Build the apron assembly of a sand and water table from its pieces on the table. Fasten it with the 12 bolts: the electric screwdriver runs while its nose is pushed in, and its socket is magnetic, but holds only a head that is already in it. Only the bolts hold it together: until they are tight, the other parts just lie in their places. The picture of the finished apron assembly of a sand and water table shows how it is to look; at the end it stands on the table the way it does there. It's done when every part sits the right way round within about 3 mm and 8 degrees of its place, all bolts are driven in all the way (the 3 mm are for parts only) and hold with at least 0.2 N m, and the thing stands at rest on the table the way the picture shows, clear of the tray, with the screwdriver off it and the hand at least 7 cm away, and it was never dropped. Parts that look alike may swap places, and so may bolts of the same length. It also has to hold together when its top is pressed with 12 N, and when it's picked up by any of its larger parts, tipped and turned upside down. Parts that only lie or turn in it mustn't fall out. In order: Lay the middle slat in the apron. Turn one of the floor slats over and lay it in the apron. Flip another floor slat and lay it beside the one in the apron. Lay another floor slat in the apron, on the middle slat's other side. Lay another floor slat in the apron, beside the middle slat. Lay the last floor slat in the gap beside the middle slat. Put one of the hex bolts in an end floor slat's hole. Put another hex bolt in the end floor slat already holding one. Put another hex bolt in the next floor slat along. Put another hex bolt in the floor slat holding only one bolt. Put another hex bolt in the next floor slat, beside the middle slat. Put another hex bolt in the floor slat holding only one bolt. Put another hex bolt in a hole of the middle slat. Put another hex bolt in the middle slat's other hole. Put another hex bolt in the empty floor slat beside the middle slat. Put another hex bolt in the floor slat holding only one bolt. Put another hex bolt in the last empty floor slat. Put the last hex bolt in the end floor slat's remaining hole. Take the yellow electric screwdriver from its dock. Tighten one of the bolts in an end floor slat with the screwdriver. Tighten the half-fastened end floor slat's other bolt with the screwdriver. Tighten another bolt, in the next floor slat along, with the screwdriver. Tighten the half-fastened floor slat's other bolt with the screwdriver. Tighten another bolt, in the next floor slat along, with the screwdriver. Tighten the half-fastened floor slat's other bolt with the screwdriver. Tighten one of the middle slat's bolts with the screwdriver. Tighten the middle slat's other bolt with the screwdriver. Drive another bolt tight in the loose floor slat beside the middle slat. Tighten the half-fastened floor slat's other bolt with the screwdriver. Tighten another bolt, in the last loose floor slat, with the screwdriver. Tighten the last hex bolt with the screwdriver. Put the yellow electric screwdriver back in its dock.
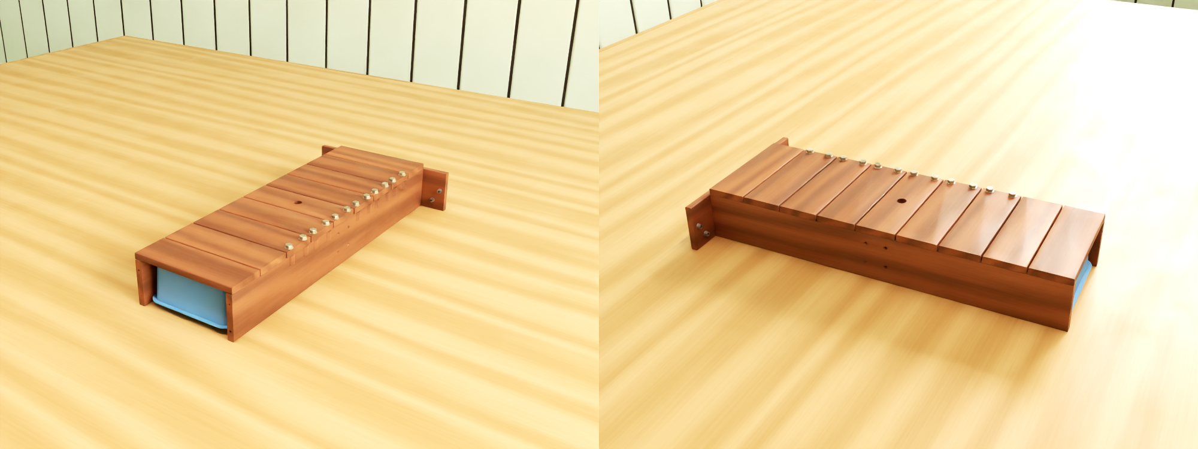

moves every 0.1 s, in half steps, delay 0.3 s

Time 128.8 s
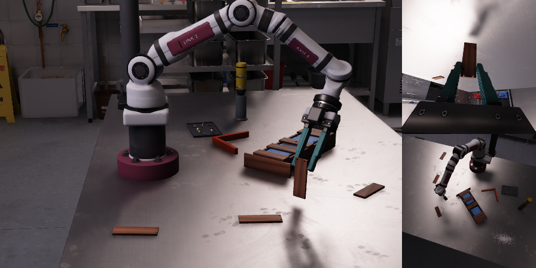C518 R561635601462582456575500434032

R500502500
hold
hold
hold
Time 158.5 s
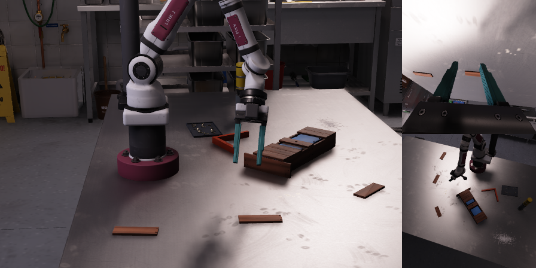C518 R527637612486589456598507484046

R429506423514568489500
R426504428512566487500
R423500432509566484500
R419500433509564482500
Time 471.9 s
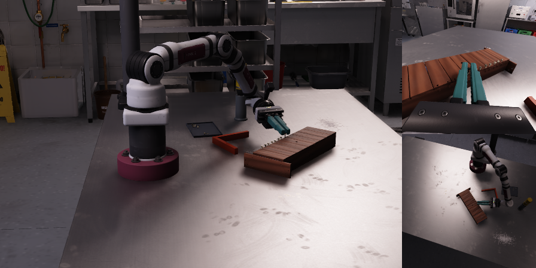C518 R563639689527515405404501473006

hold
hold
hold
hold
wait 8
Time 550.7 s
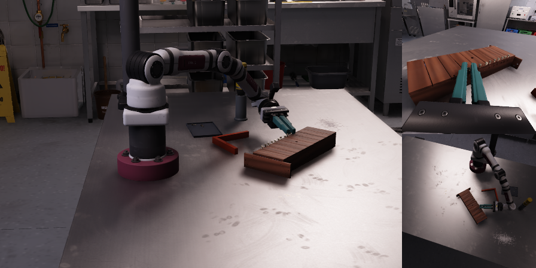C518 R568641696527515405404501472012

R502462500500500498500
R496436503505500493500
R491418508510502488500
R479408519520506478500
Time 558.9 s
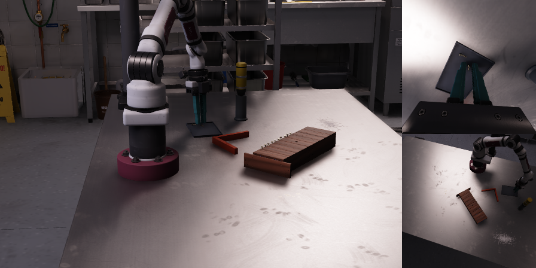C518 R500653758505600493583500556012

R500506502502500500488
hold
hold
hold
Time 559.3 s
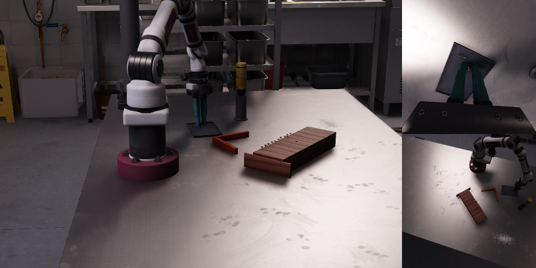C518 R500655758504600493585500553012

R500500500
R500482500
R498454500498496500500
R500424498494488499500
R505404495487478499500
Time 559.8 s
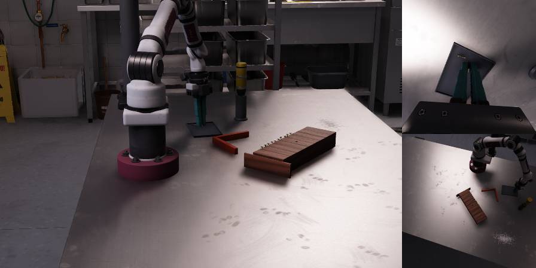C518 R500655758505600494585499553006

R512392489480462500500
R517392484472446504500
R525400474465436507500
R534408466459430508500
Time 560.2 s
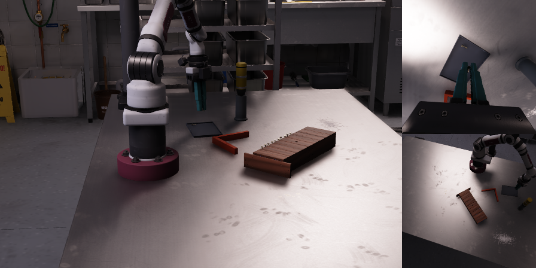C518 R501639758506599490578501562006

R546420456458428513500
R557428447457430517500
R565442440455432521500
R570456434454432524500
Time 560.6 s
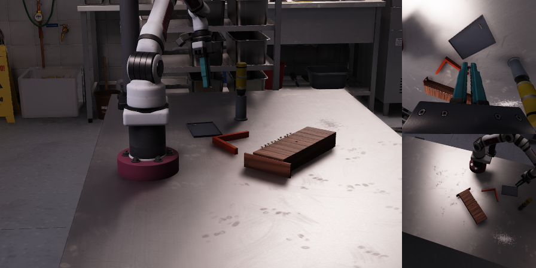C518 R507618752511595471543522588006

R576472431453434528500
R578484433454438532500
R580494432452440534500
R580498432451442539500
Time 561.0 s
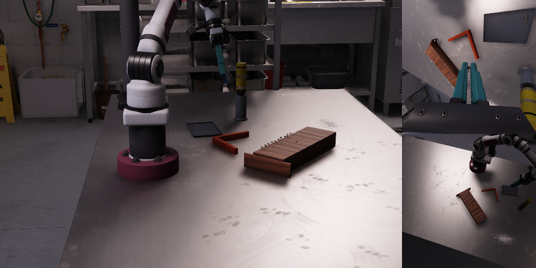C518 R520607740515585450494551586006

R580500430452444543500
R580502430450448545500
R580508430450452547500
R578516431449456549500
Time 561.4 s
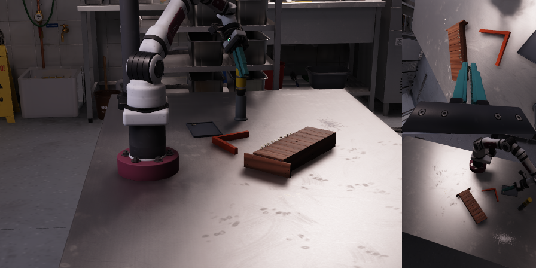C518 R537605726519570431448567553006

R574528434450458553500
R571540438448462556500
R566554445450468555500
R559570451454472552500
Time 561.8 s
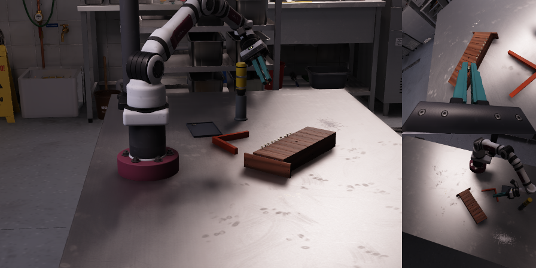C518 R553608713523551417416554510006

R546584458462478545500
R534592466472484534500
R522586479484490522500
R512572489492494510500
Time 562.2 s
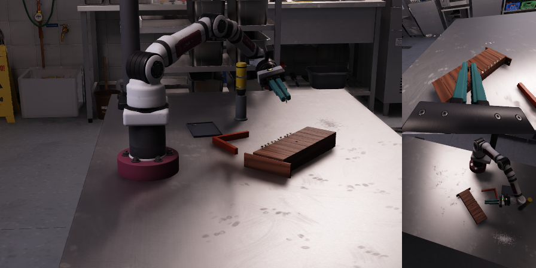C518 R566620702525530408404517479006

R507552496
R504536497
R502518500500500502500
hold
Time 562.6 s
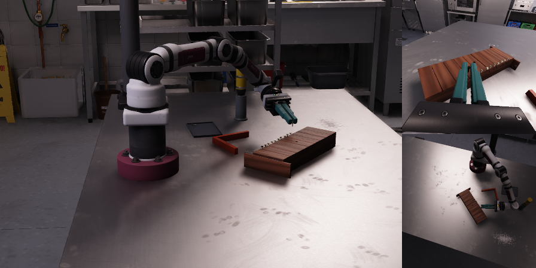C518 R570636698527523406404501473006

hold
hold
hold
hold
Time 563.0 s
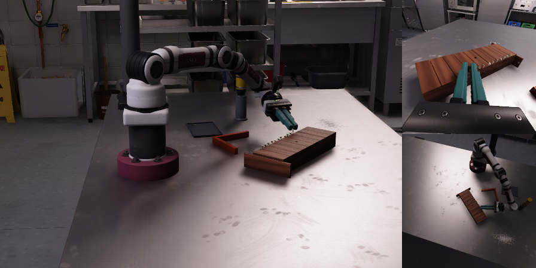C518 R570639698527523406404501473006

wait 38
R502502500
R502504502
R502504502
R500504502
R500504500
hold
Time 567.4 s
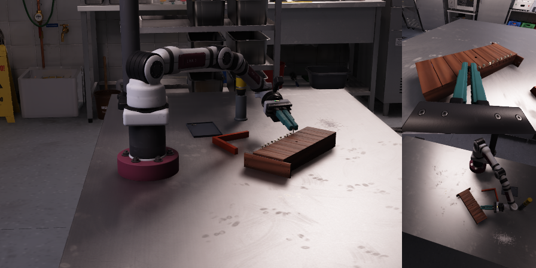C518 R571639699526523406404501473006

R500504500
R500504500
R500504500
hold
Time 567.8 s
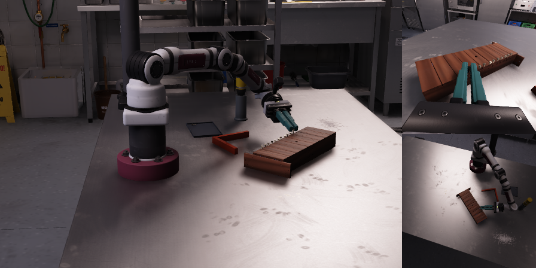C518 R571640699527523406404501473006

hold
hold
hold
hold
hold
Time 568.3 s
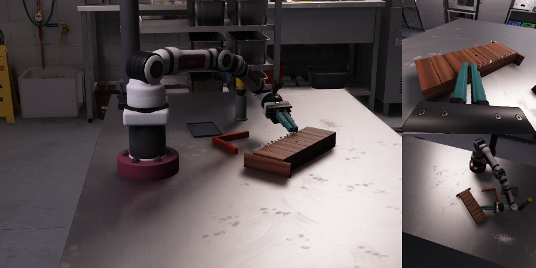C518 R571641699527523406404501473006

hold
hold
hold
hold
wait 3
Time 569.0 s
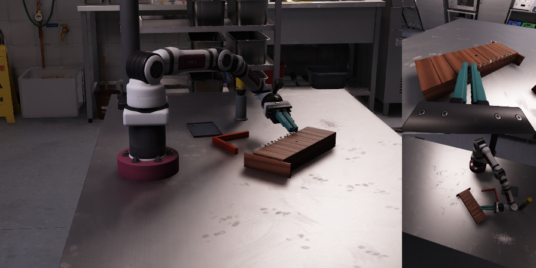C518 R571641699527523406404501473006

hold
hold
hold
hold
hold
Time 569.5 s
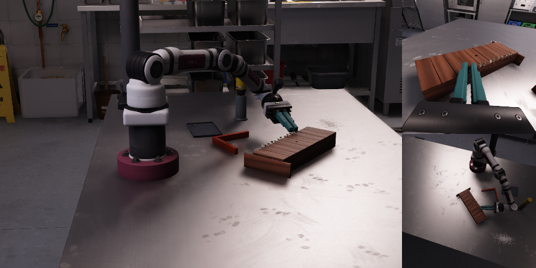C518 R571641699527523406404501473006

hold
hold
hold
hold
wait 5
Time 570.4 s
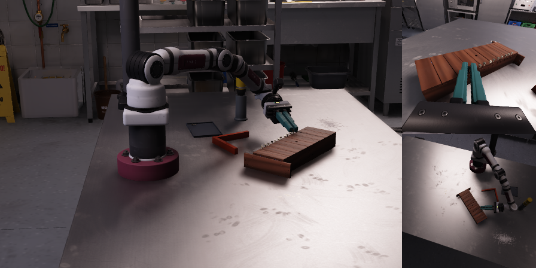C518 R571641699527523406404501473006

hold
hold
hold
hold
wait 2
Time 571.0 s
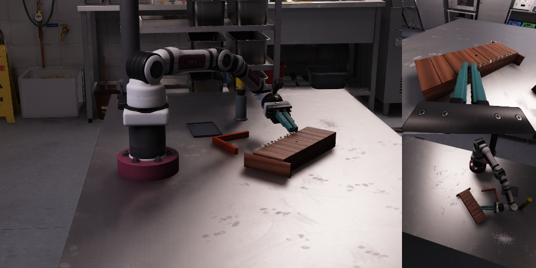C518 R571641699527523406404501473006

hold
hold
R500502500
hold
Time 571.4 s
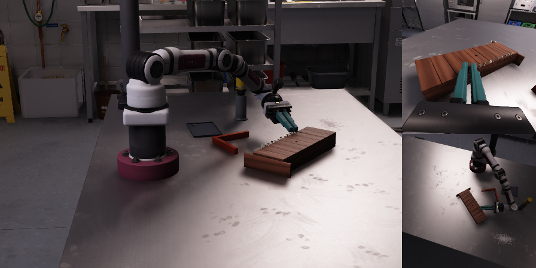C518 R571641699527523406404501473006

R500504500
R500506502500500500515
R498504500500500500506
R498500500
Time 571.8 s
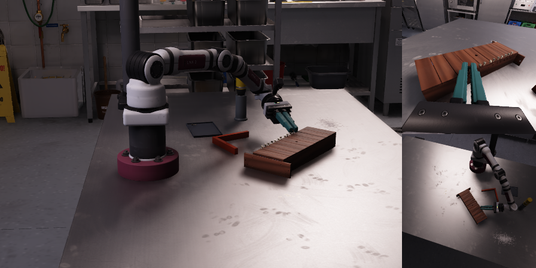C518 R571641699527523406404501473006

R500482500
R500460502
R495432505503500495500
R486412511509502492500
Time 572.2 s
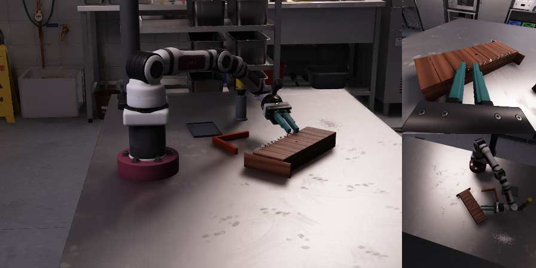C518 R570641699527523406404501473012

R473404520518504488500
R463406530525508483500
R451418539532512477500
R438430547539514473500
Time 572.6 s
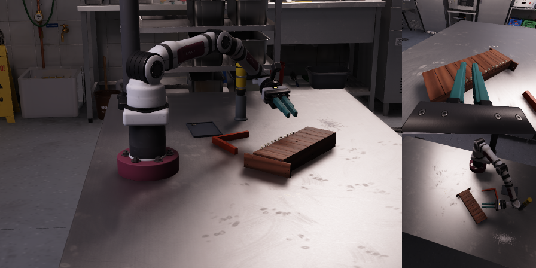C518 R569627700527526408404505473012

R426446558543518473500
R420460566545522472500
R415472571547524472500
R413482573548526474500
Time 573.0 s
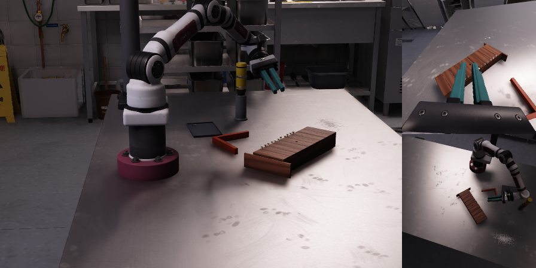C518 R558611708527544415405527483012

R411490574547530478500
R413494571547532480500
R411498574547532482500
R409502576548534484500
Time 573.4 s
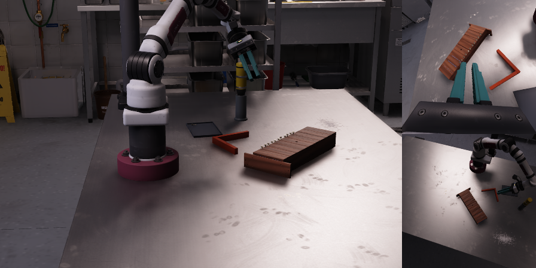C518 R541605722525566429412545510012

R408510576546536486500
R409516574547538488500
R413530571545540493500
R416544568546540495500
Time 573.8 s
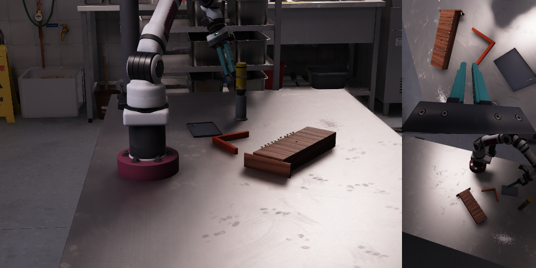C518 R522605736522583448424548544012

R425562562545542499500
R432576557545542501500
R446590546544540503500
R456600536540538504500
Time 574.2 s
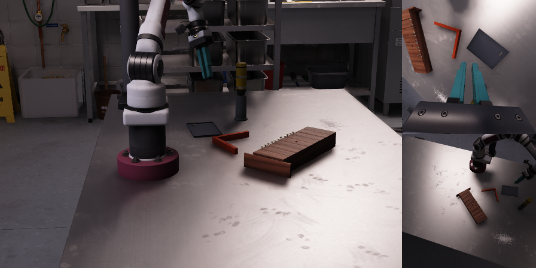C518 R505613750517594470443534575012

R472606524532532506500
R484606513526524505500
R493592506517514505500
R496576501511508502500
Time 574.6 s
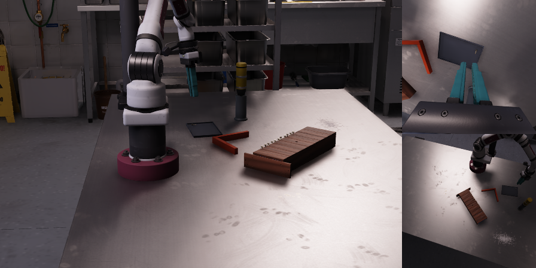C518 R494632758510599493466510593012

R498554500
R498536500
R500520500
hold
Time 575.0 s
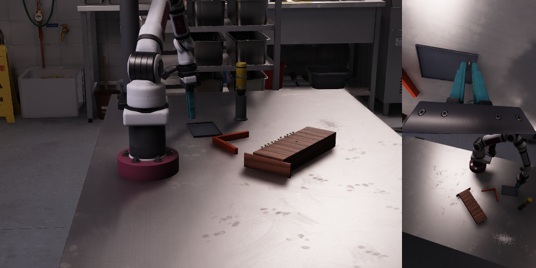C518 R493650759508600502475500597012

hold
hold
hold
hold
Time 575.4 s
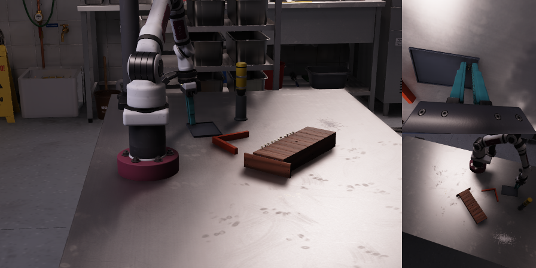C518 R493653759508600502475500597012

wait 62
R498500500500498500500
R498502498500494500500
R498504498500492500500
R498504500500494500500
hold
R500502500
hold
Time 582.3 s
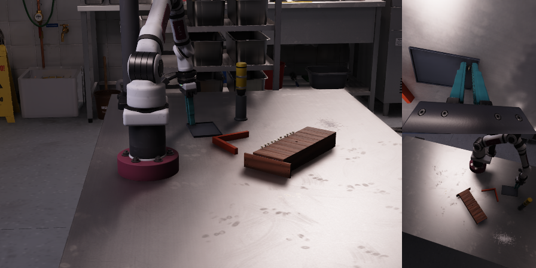C518 R492654759508600503471500596012

R502502498
R502504500
R500506500
R500506500
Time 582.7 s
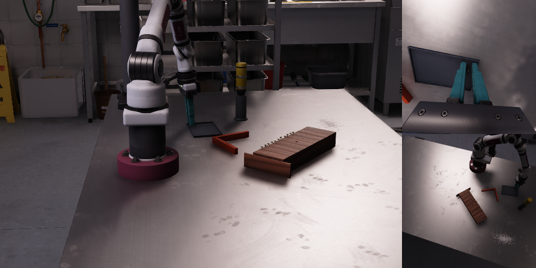C518 R492654759508600503470500595012

R500504500
hold
hold
hold
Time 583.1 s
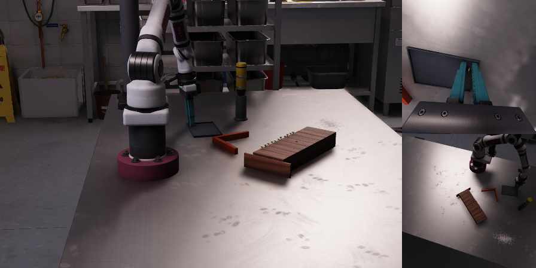C518 R492655759508600503470500595012

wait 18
R500502500500500500488
hold
hold
hold
hold
hold
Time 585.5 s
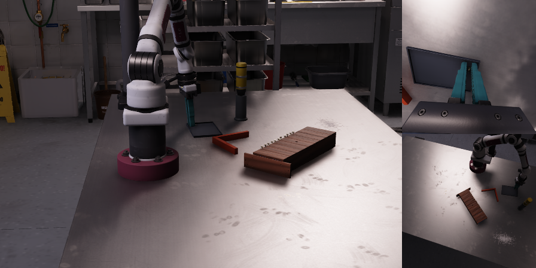C518 R492655759508600503470499595006

R500494500
R500472500
R500444500498498500500
R504418497493494504500
R507402494487488507500
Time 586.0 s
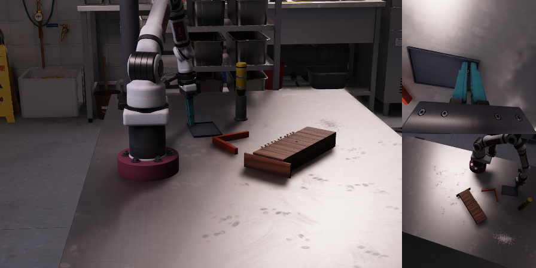C518 R492654759508600503470500595006

R514394491480482510500
R523396485472476514500
R532402477466470515500
R543410469464466516500
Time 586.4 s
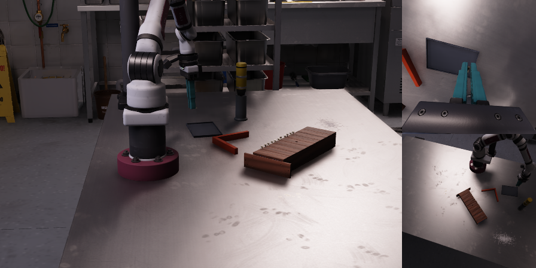C518 R493637758505600498465503593006

R557422458463464518500
R571436447461464518500
R581450438459464517500
R586462433459462517500
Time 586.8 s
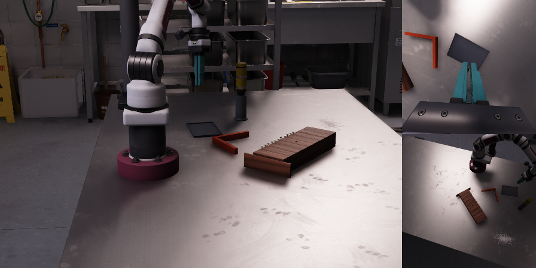C518 R501617753497597477445518581006

R588476431459462519500
R588488431459462519500
R590496430459462517500
R590498432459462517500
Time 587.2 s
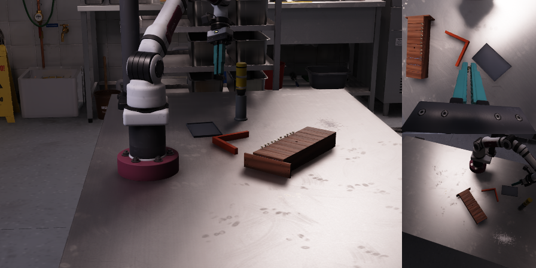C518 R518607741495587451423528558006

R592500432459462517500
R592504432459462517500
R593510434459462517500
R593518438459460519500
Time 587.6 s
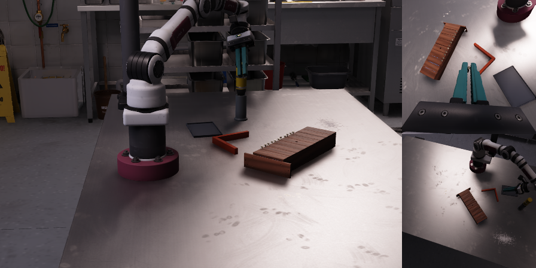C518 R536605728500569428409529528006

R593530438461460518500
R589544439463462518500
R581560447464464516500
R568576455470468514500
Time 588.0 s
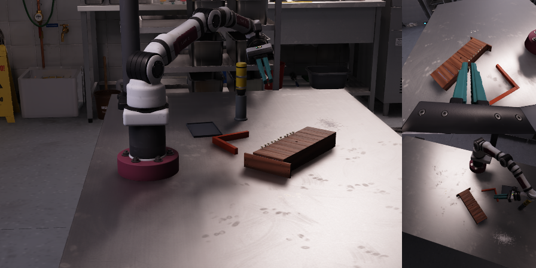C518 R555608715513548413402520496006

R552590467478474511500
R536594478485482507500
R522584489491488504500
R511566496
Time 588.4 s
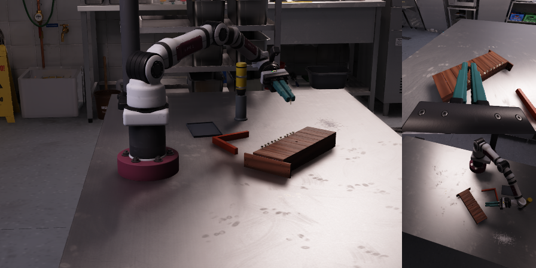C518 R570621705529529409404505471006

R504548497500496502500
R500530498
R500514500
hold
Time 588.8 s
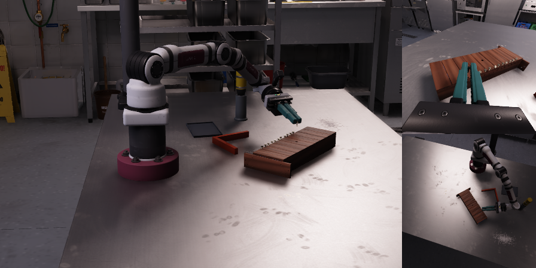C518 R574636703534524409406501465006

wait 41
R500502500
hold
R498502498
R500502498
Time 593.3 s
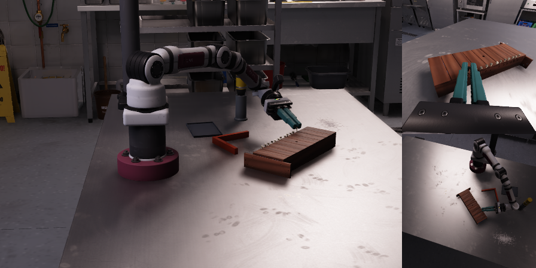C518 R574639703535524410407501464006

R500502500
R500502500
R500504500
R500506500
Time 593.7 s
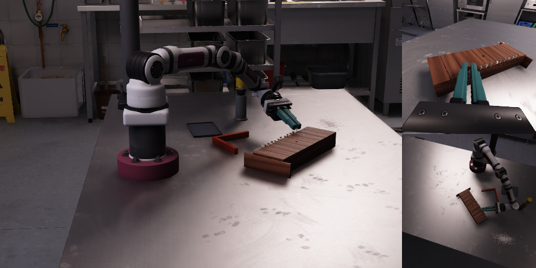C518 R574640702535524410407501464006

hold
hold
hold
hold
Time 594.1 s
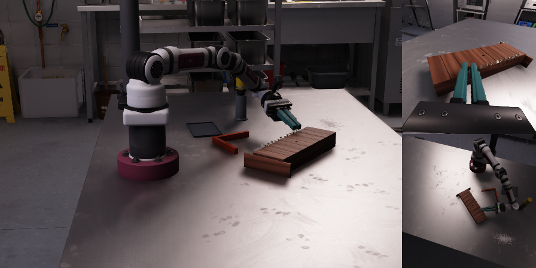C518 R574640702535524409407501464006

hold
hold
hold
hold
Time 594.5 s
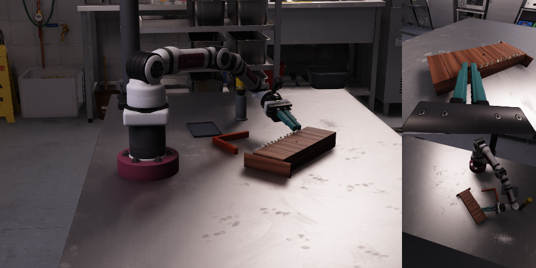C518 R574641702535524410407501464006

hold
hold
hold
hold
